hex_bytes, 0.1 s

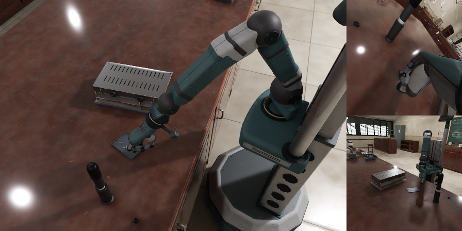R -124 894 564, 0 100 0, -96 0 -29, 4, tips 18 32 107, 18 59 108, 6 43 70. Base. Camera 944, -1 78 63, 100 1 0

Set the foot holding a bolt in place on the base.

7678437EA7FF800844F8E800800800800800800800800800800800800
